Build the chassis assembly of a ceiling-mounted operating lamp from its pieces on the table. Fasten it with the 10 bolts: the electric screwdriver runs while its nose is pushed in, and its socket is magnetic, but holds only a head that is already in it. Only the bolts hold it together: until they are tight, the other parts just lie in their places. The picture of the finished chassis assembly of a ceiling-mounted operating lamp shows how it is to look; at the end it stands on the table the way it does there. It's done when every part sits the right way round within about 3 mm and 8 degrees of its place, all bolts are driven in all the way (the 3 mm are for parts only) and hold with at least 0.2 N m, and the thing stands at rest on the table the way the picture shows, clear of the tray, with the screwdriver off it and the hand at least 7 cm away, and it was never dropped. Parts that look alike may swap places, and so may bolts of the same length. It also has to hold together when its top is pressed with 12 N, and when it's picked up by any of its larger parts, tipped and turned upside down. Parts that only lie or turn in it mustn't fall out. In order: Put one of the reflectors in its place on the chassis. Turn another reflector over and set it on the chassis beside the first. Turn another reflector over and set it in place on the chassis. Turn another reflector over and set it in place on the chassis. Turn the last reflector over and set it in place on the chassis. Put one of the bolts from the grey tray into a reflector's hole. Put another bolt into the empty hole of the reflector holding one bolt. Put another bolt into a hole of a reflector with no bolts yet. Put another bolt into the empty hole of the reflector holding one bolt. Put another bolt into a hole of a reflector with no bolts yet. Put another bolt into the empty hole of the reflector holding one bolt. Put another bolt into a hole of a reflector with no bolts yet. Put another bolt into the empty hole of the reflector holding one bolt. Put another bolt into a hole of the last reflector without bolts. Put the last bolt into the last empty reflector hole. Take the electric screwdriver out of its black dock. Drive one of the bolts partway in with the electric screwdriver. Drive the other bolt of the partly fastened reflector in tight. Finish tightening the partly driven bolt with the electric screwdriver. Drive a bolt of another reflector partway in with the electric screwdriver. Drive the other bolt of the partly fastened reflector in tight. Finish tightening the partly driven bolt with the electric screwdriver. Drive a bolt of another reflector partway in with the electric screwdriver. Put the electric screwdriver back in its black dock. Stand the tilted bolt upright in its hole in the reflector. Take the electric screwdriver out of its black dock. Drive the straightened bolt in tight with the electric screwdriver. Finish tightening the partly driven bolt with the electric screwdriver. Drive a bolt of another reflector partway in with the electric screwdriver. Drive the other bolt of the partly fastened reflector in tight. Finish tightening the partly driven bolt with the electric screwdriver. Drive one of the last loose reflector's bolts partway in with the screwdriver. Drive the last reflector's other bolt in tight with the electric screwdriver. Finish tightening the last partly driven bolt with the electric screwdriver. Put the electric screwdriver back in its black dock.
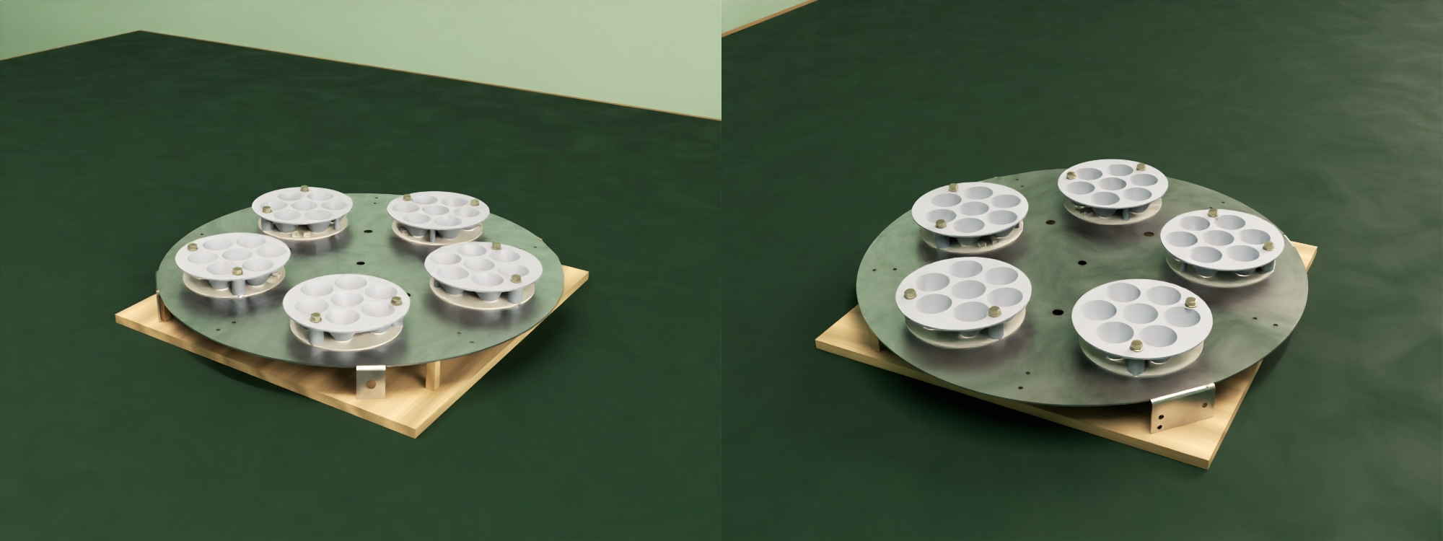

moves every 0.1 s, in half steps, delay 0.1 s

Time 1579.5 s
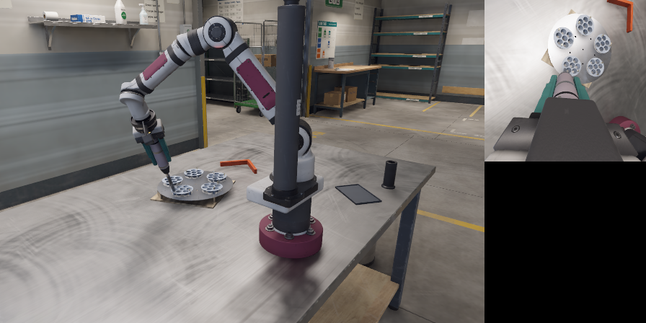C519 R440586503513588546597478514033

R503484506496500501500
R516482514489500505500
R529482522483500508500
R540484530478500511500
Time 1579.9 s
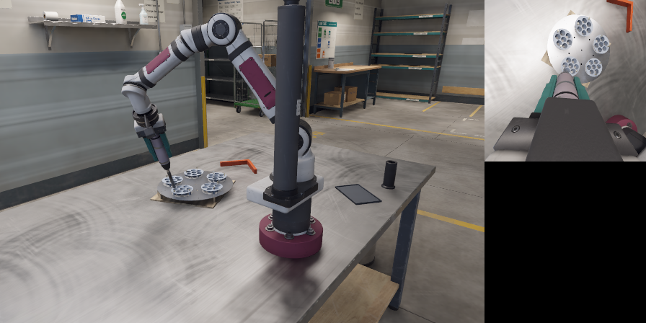C519 R442583505512590542597480515033

R550488535474500513500
R553494540472500512500
R549498537474500511500
R539502527481500509500
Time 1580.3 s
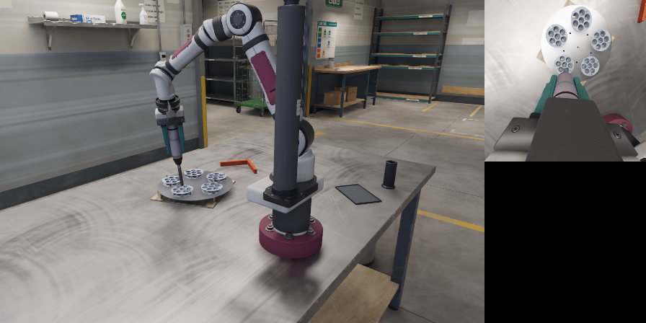C519 R452581512503597523598493518033

R524502517489500507500
R511502510
hold
hold
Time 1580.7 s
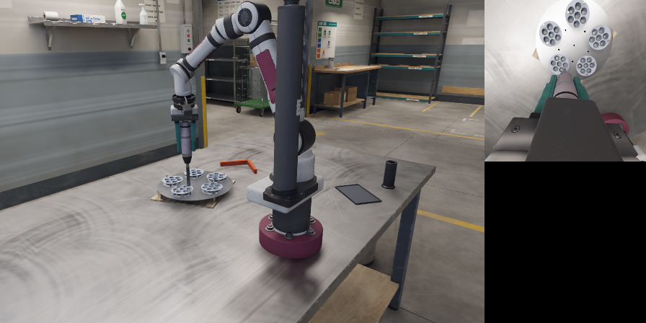C519 R457582517498599513598500518033

hold
hold
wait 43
R502500498
R503502492
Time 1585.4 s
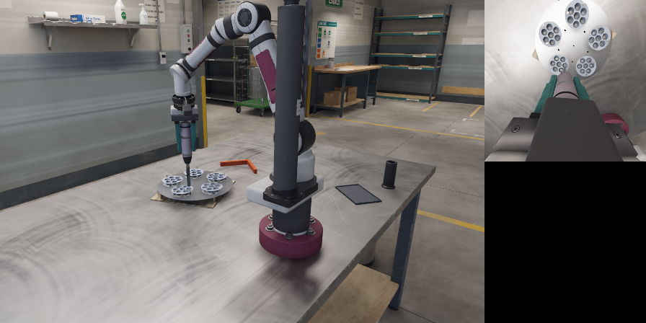C519 R457582517498599514598500518033

R501506492
R501506494
R500506498
R500506500
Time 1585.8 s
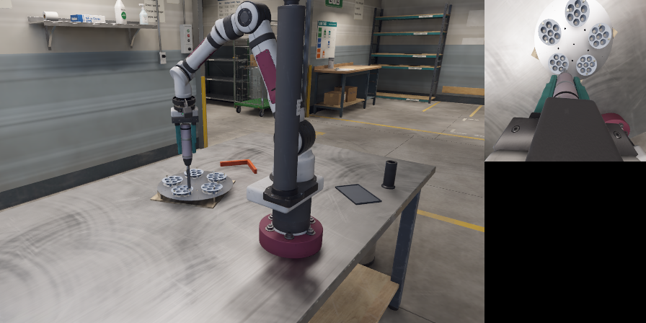C519 R458583515498599514598500518033

R500506500
hold
hold
hold
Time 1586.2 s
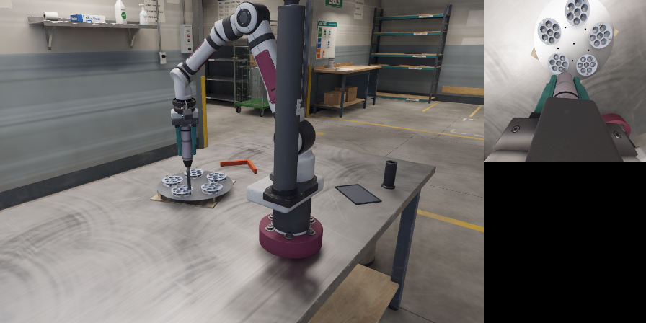C519 R458585515498599514598499518033

hold
R500496500
hold
hold
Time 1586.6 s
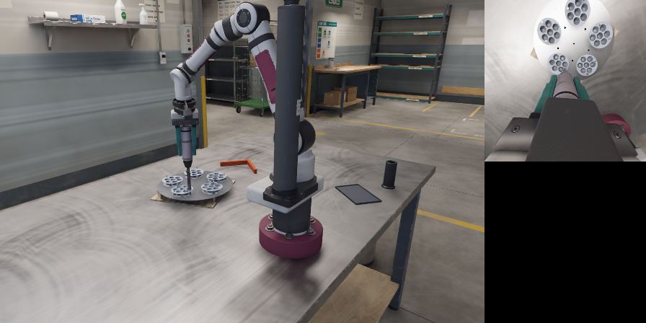C519 R458585515498599514598499518033

hold
hold
hold
hold
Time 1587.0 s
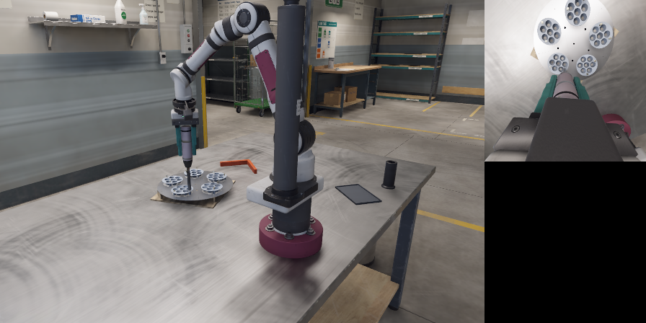C519 R458585515498599514598500518033

hold
hold
hold
hold
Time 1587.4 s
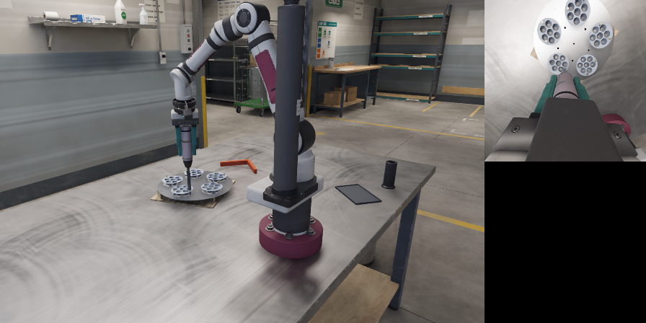C519 R458585515498599514598499518033

hold
hold
hold
hold
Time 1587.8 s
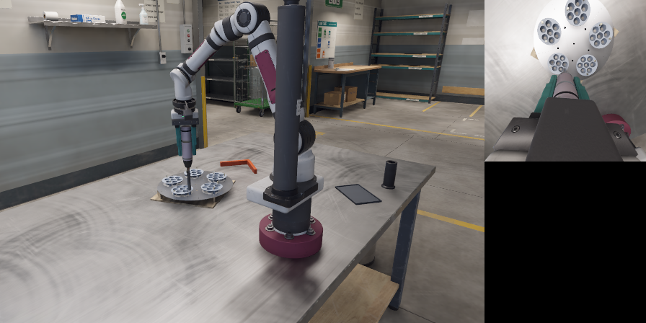C519 R458585515498599514598500518033

hold
hold
hold
hold
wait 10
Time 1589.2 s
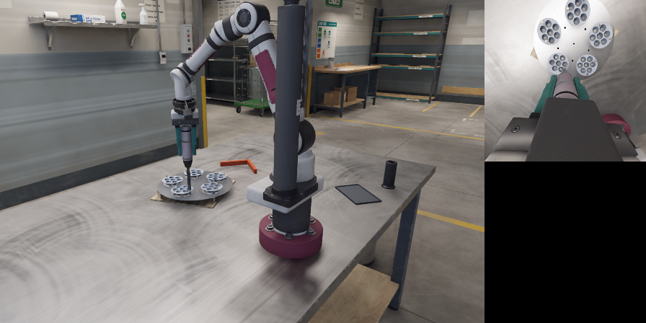C519 R458585515498599514598500518033

hold
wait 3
R500498500
R500502500
R500506500
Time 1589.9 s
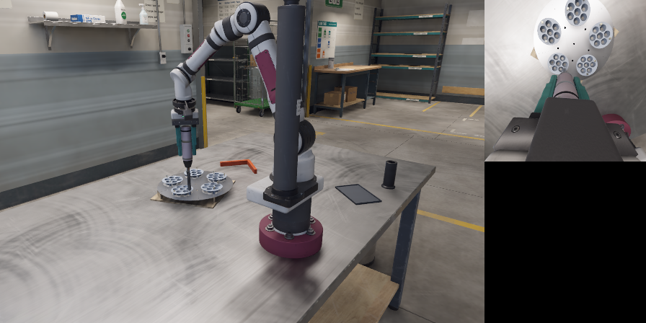C519 R458585515498599514598500518033

R500510500
R500510500
hold
hold
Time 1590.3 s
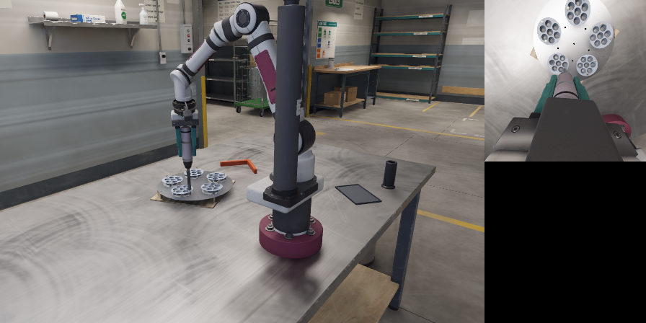C519 R458586516498599514598499518033

hold
R500506500
hold
hold
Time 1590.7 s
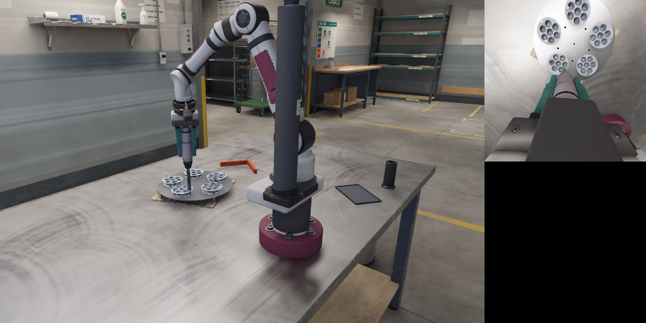C519 R458586516498599514598499518033

R500506500
hold
hold
R500506500
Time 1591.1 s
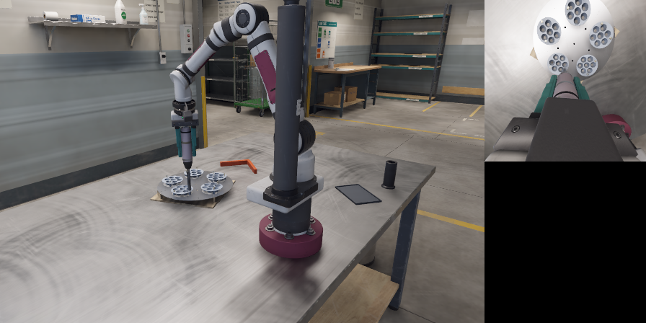C519 R458586516498599514598499518033

hold
R500506500
hold
R500506500
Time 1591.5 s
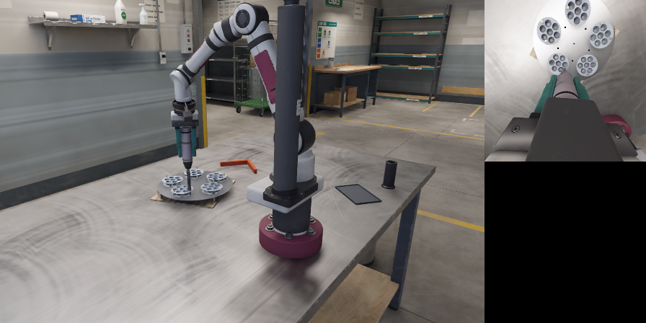C519 R458586516498599514598499518033

hold
hold
R500506500
hold
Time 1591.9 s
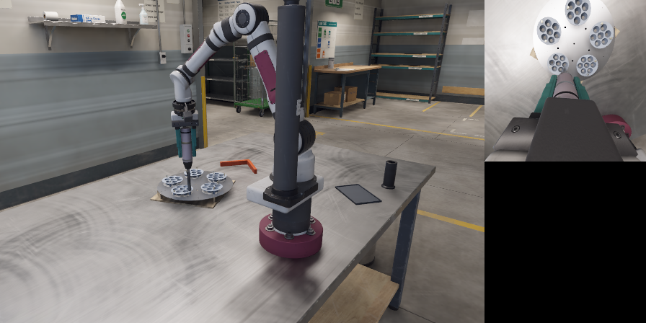C519 R458586516498599514598499519033

hold
hold
hold
hold
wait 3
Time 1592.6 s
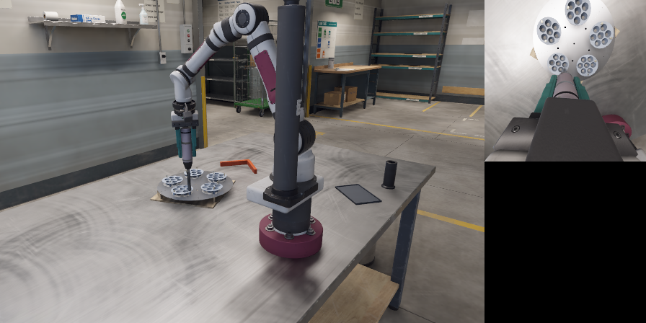C519 R458586516498599514598499518033

hold
hold
hold
hold
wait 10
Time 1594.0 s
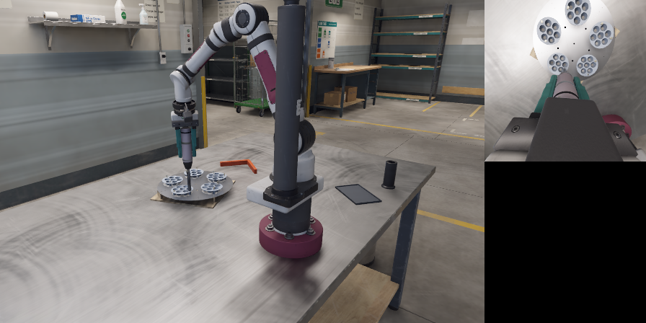C519 R458586516498599514598499518033

hold
hold
hold
hold
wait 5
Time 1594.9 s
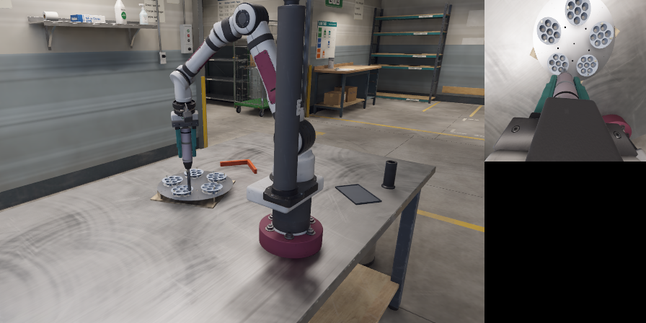C519 R458586516498599514598499518033

hold
hold
hold
hold
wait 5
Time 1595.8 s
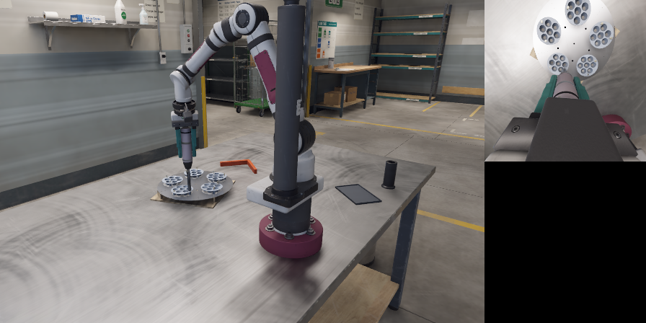C519 R458586516498599514598499518033

hold
hold
hold
hold
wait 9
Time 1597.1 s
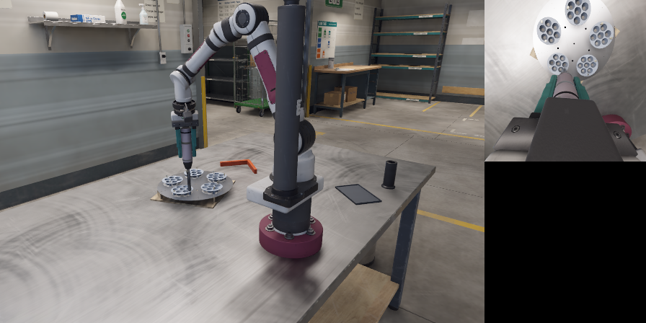C519 R458586516498599514598499518033

hold
hold
hold
hold
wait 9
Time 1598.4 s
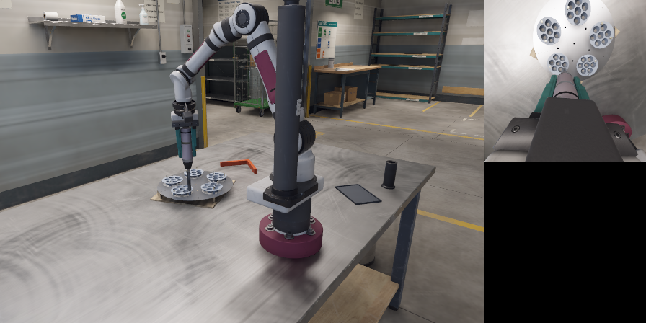C519 R458586516498599514598499518033

hold
hold
hold
hold
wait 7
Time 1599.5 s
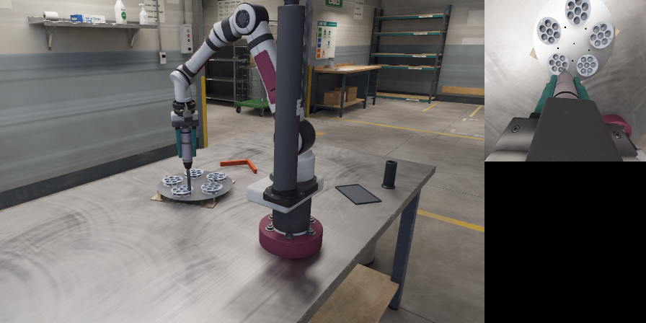C519 R458586516498599514598499518033

hold
hold
hold
hold
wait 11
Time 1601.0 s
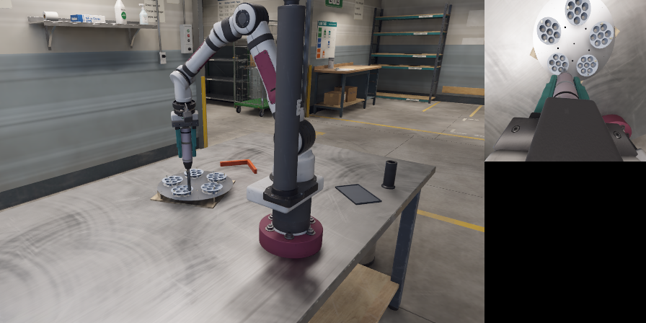C519 R458586516498599514598499518033

hold
hold
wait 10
R500504498
R497502494505500497500
